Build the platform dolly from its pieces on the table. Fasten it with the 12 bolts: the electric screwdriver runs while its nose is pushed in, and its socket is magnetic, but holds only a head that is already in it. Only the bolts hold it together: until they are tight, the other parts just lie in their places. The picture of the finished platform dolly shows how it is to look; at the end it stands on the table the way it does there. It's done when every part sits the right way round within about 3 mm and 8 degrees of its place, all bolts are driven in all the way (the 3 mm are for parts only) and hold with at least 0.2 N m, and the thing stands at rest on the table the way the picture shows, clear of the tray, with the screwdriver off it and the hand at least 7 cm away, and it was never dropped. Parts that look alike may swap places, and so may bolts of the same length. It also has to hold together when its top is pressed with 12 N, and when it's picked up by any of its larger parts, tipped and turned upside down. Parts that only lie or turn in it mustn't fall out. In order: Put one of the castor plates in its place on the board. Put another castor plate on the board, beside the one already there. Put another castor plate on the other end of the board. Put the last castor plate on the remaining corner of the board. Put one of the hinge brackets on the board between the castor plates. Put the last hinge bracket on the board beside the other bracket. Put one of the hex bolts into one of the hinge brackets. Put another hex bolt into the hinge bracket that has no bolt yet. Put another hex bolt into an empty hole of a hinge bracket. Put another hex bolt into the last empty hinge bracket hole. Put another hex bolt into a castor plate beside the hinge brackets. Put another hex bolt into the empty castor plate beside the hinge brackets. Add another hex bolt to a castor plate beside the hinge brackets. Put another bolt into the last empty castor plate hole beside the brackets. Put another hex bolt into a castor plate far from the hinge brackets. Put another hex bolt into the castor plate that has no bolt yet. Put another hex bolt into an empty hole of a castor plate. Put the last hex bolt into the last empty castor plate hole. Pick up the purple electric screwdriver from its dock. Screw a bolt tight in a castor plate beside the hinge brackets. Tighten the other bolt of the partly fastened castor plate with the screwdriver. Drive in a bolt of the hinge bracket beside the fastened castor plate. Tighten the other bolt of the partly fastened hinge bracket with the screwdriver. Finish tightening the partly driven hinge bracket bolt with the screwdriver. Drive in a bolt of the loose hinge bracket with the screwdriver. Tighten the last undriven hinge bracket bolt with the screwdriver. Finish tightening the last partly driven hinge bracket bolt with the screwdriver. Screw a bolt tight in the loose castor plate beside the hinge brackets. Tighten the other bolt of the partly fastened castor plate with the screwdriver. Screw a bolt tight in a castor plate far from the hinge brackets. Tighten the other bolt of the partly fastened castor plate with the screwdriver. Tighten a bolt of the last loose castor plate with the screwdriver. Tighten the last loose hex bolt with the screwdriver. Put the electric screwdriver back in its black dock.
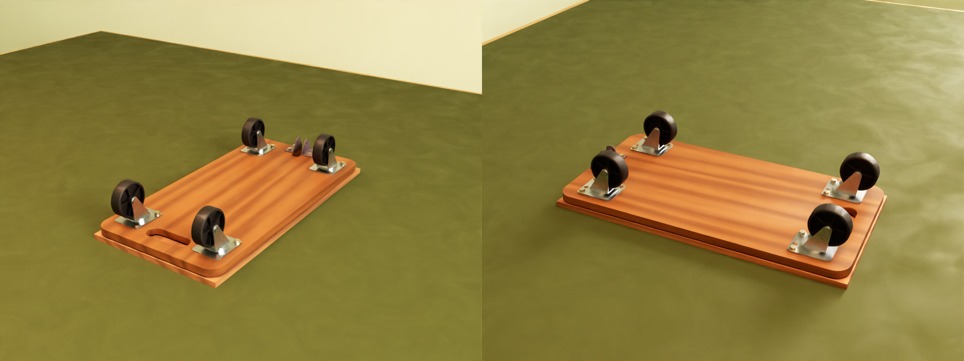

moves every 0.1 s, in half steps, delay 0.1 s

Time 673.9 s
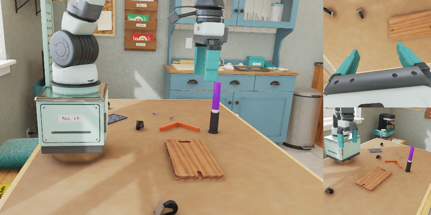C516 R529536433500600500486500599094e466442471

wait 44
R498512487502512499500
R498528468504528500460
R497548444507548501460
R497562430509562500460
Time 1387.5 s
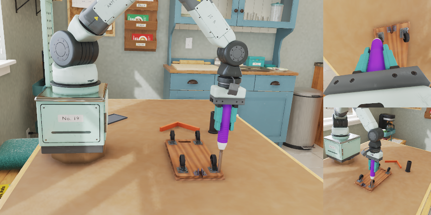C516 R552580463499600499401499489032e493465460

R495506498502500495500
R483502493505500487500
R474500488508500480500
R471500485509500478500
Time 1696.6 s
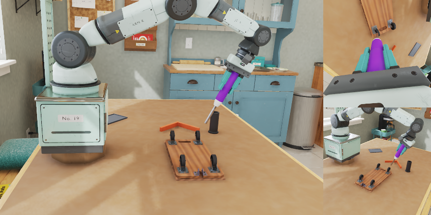C516 R563556523460592504408460501031e511481495

R514408549481536489500
R516420557482540486500
R515430568481548483500
R511440579480554481500
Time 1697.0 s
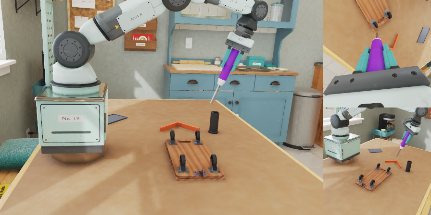C516 R566538534470595501410471532031e507476505

R509460587483560479500
R507476597486564476500
R502506592489564477500
R497534586492560479500
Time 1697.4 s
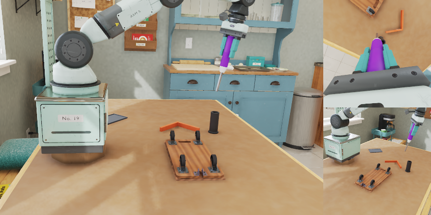C516 R568532556488599499434493575031e503474518

R495562573497550484500
R498578556500536487500
R499582534500524491500
R497576517500514496500
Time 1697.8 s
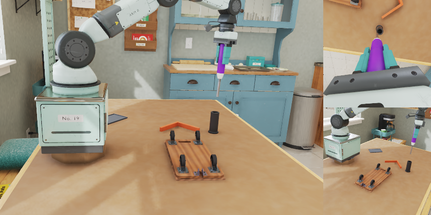C516 R567545568498600499456500590031e500475525

R496562506
R496544502
R496532502
R499530503
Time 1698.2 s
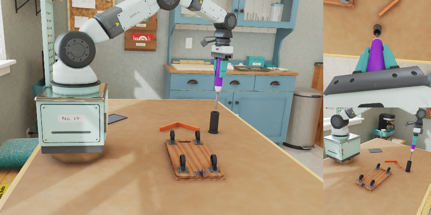C516 R566557569499600499460500592031e501478526

R501538502
R500552500
R498566501
R497572499
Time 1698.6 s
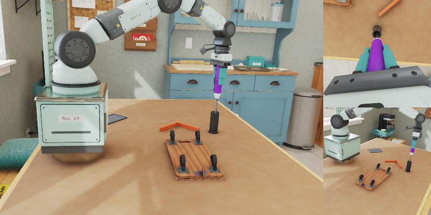C516 R566567570499600499460500592031e503482527

R497562499
R500546500
R500528500
R500516500
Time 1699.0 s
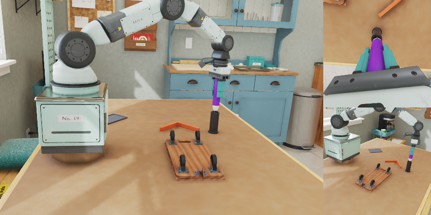C516 R566579570499600499460500592031e506487528

R500508500
R500504500
hold
hold
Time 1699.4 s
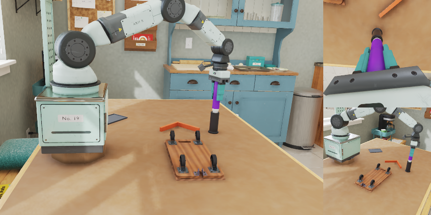C516 R566581569499600499460501592031e506487529

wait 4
R500500500502502499522
hold
R501500502
hold
hold
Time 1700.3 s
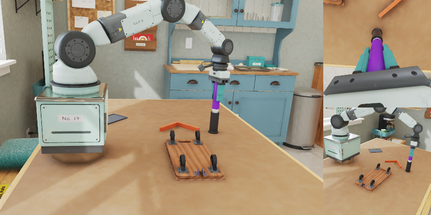C516 R566581569499600499461500592031e506487528

hold
hold
hold
hold
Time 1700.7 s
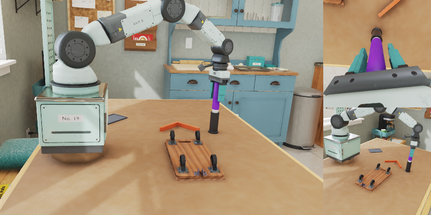C516 R566581570499600500460500592053e506487528

hold
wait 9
R500490500
R501468497
R502440499
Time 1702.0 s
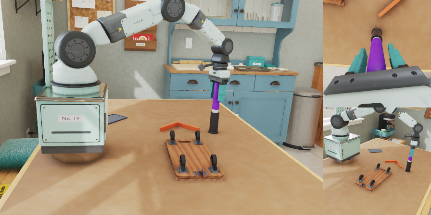C516 R566578570499600500460500592053e505486528

R503416501
R503410501
R500422500
R497450499
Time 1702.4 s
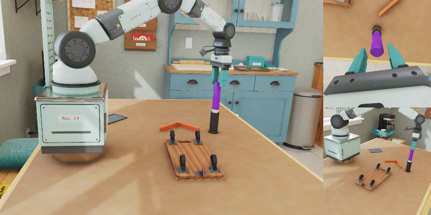C516 R566561570499600500461500592053e502478526

R497476499
hold
hold
hold
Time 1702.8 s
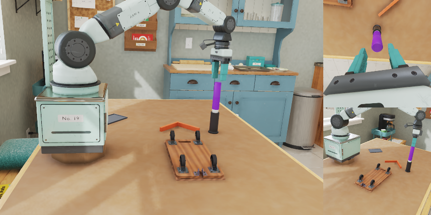C516 R566558569499600500461500592053e501477526

hold
hold
hold
hold
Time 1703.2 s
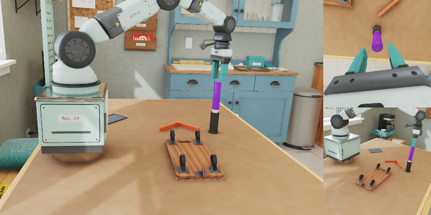C516 R566558569499600500461500592053e501477526

hold
hold
hold
hold
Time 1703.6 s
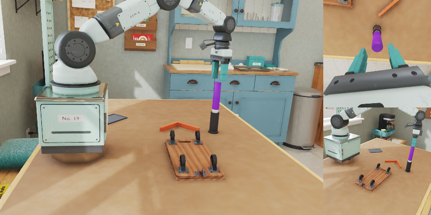C516 R566558569499600500461500592053e501477526

done
